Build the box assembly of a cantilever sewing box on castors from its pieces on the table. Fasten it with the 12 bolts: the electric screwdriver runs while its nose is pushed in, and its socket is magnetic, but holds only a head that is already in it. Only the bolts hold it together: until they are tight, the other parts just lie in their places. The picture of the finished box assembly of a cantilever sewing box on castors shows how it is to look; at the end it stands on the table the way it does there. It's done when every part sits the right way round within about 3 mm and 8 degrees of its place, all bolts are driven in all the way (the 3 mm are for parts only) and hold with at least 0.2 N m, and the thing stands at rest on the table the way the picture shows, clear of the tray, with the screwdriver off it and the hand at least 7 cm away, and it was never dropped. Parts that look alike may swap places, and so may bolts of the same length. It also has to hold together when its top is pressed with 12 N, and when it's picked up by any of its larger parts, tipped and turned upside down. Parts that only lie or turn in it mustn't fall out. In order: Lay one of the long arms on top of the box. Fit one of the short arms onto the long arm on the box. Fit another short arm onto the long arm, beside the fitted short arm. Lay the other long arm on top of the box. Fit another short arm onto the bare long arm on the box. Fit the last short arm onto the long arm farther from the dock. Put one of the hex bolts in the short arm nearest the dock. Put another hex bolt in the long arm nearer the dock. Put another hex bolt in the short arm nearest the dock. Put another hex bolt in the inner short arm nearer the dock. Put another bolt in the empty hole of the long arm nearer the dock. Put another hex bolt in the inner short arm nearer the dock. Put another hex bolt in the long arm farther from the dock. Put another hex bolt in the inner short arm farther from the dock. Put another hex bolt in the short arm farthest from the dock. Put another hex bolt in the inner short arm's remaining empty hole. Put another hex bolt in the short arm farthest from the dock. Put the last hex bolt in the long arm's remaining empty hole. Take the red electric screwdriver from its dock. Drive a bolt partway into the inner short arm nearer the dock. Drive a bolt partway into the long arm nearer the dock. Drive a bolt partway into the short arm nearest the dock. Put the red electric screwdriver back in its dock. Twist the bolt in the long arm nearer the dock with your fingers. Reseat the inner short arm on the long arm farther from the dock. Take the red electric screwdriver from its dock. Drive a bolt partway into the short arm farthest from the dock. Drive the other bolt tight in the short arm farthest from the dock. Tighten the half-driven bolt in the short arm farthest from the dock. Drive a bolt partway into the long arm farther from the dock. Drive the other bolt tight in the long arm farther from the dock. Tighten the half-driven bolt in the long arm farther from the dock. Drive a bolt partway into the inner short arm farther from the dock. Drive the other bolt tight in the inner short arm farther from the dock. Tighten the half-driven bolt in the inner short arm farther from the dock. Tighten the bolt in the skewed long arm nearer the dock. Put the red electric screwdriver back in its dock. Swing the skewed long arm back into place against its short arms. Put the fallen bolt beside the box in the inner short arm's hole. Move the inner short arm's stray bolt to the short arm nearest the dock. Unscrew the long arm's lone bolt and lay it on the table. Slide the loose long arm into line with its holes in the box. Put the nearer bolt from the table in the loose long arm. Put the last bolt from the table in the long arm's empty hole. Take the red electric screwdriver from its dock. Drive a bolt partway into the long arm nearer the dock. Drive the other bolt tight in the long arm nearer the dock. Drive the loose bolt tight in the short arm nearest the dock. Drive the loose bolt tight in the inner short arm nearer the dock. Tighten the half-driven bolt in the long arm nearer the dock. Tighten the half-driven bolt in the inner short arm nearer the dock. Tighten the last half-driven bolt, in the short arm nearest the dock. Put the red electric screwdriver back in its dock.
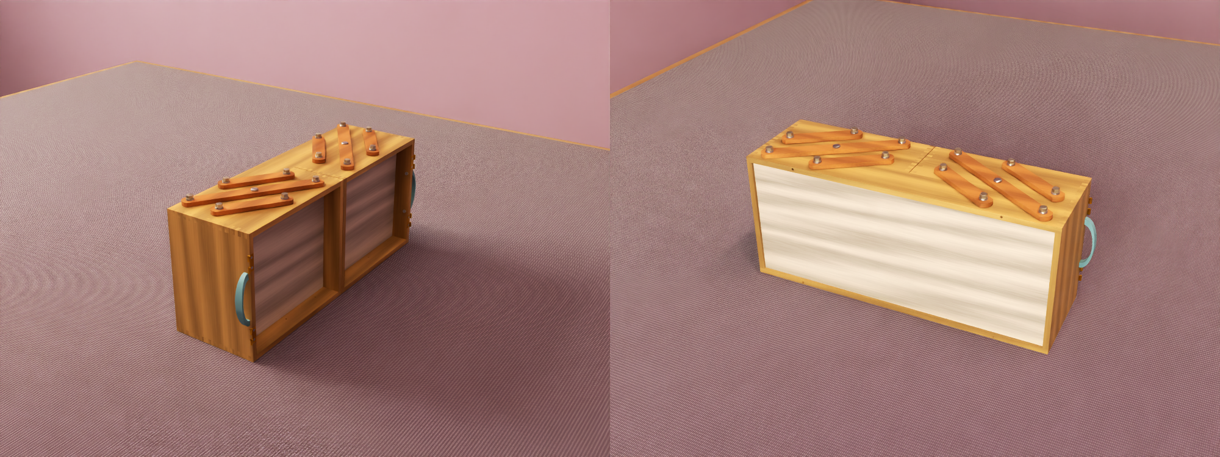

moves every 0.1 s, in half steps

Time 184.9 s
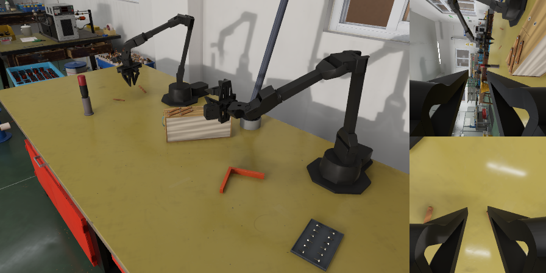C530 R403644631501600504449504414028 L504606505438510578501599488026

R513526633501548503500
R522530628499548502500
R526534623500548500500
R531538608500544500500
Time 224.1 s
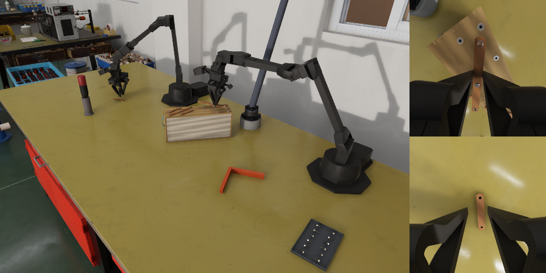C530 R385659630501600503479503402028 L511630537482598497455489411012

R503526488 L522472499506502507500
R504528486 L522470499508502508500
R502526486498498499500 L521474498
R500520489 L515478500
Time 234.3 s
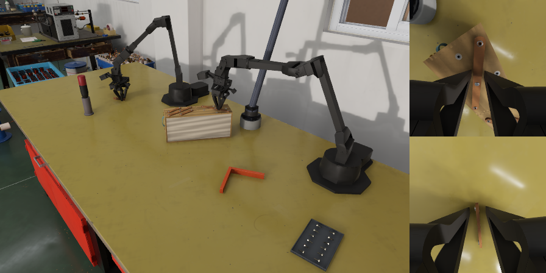C530 R387666630503600503478504403022 L515634536482598498455490411018

R476482505499502508500 L488418501512500512500
R466478507 L491416491517500506500
R459474508 L489418480522498499508
R459476504 L487422466534496489500
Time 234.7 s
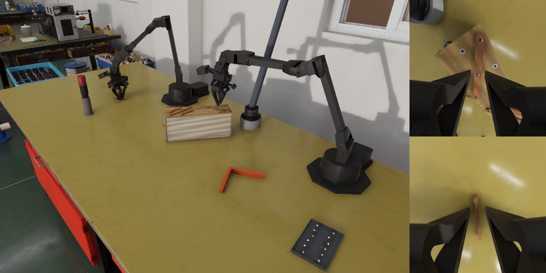C530 R384664631502600502477503403022 L515629536483599502454494411020

R461480498498500505500 L485426454546494481500
R469484491 L485426445561492477500
R473486486 L483424440573490473500
R479486484 L482428437580484477500
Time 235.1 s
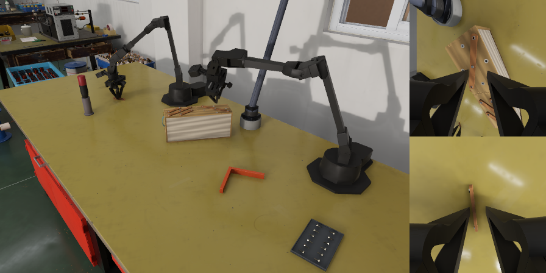C530 R381663630502600502477502403022 L512623527500594533460530414026

R480484482499500506500 L481432439586478479500
R481476485 L482430442586470488500
R483466490499500508506 L481426444586464494500
R483456499 L481426444583456500500
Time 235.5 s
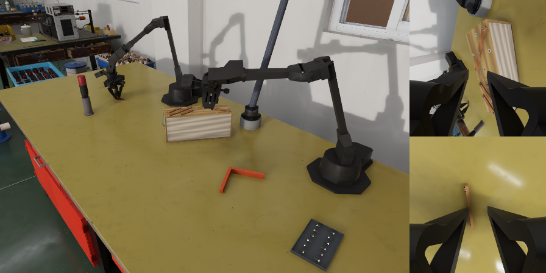C530 R380662629502600502477502403028 L509618517501571571478569431026

R485448504 L481426445579450505500
R483448508500500511500 L479426445575444509500
R484456511 L478424446569438511500
R484466511 L477426448564434513500
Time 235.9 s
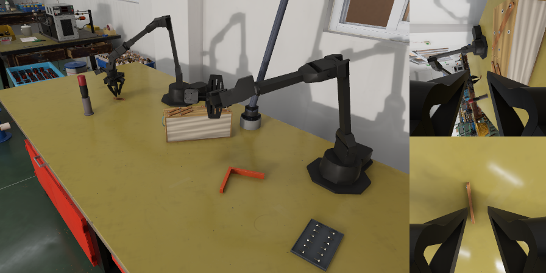C530 R380658630501600502477502403028 L506611509476538589494591459026

L478430451558432513500
L478436451548438510500
L481444454540444509500
L484450458529456509500
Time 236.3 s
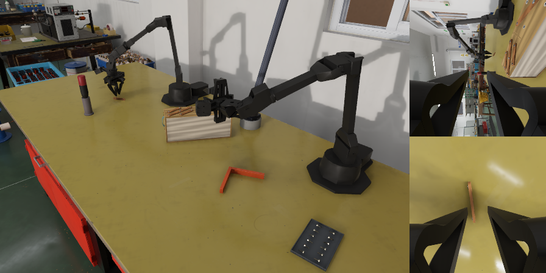C530 R380658630501600502477502403028 L502606502446516583500598482026

L489454466520466509500
L494460475512478508500
hold
R485476504
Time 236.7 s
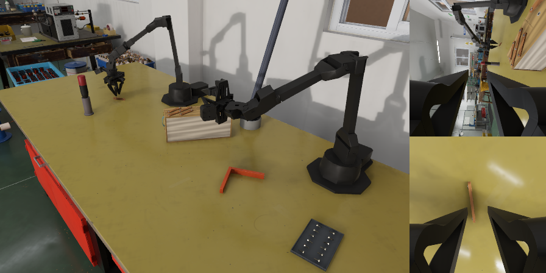C530 R380658630501600502477502403028 L500604499437510577502599488026

hold
hold
hold
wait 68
R488478503499500506500
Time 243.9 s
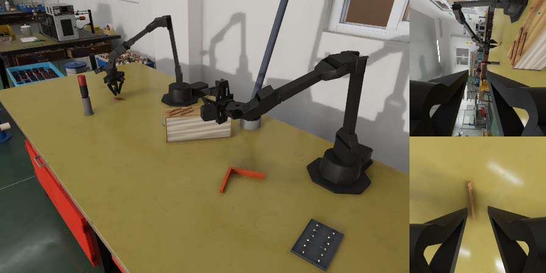C530 R380658630500600502477502403028 L501604499437510577502599488026

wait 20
R486480502
R489488504499500506500
R493498506501498503500
R497512507500496500500
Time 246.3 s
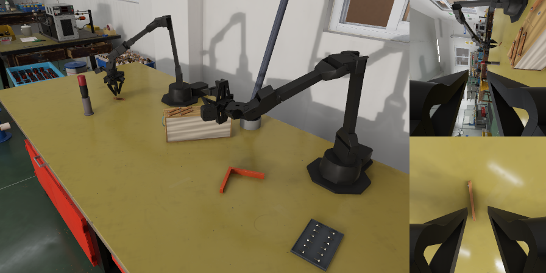C530 R380658630500600502477502403028 L501604499437510577502599488026

R502524510501496498500
R503530508501496498500
R504528506
R500520500
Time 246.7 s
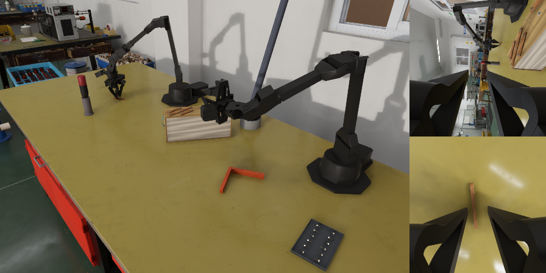C530 R381662631502600502479502402028 L501604499437510577502599488026

R496512494
R491504490501498503500
R489496484
R487492479500498504500
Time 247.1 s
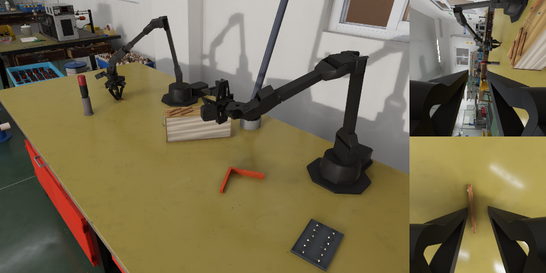C530 R381664630503600502480503402028 L501604499437510577502599488026

R486488478
R483486479
R482484481498500505500
R482482486
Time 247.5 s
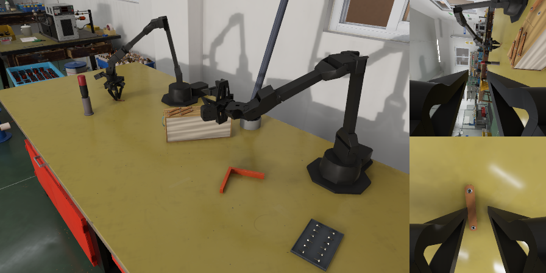C530 R380664627502600502480503402028 L501604499437510577502599488026

R484476491499500508500
R485468500
R487460505
R485452513
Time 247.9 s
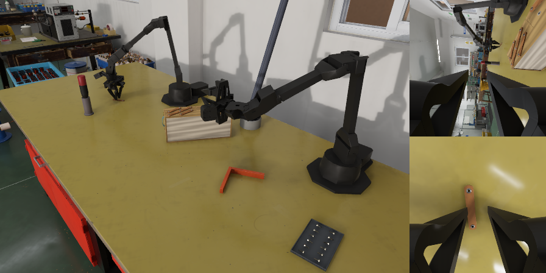C530 R380662627503600502480503402028 L501604499437510577502599488026

R487450520
R486454522
R485460519
hold
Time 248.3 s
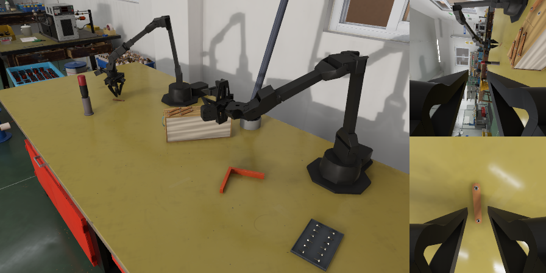C530 R381659630503600502480503402028 L501604499437510577502599488026

R484470506500500509500
hold
hold
hold
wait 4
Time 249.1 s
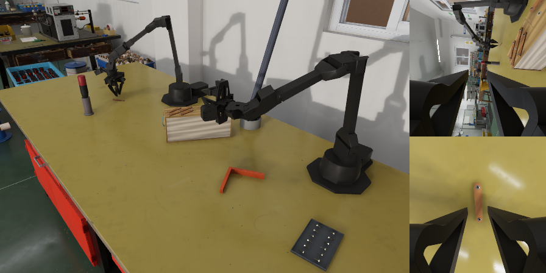C530 R381658630502600502480503402028 L501604499437510577502599488026

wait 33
R486478502
hold
hold
hold
hold
hold
hold
hold
R488486501
R492498499500500504500
R495510496499502502500
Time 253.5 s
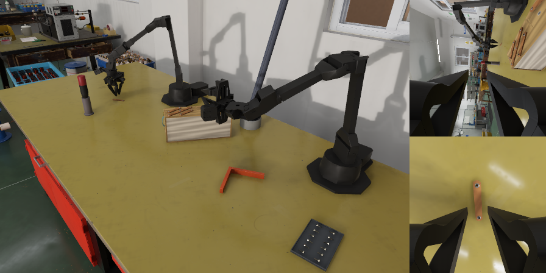C530 R380658630501600502480502402028 L501604499437510577502599488026

R501524494
R503532493
R504532491
R501524492
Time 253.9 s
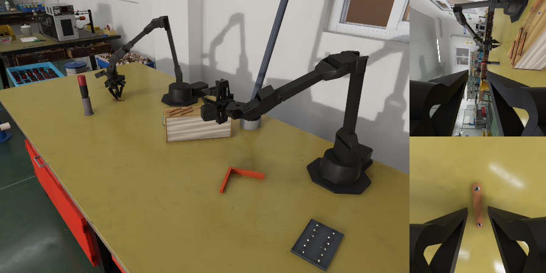C530 R381664630502600502479502402028 L501604499437510577502599488026

R501516494
R498508495
hold
R498498495500500500500
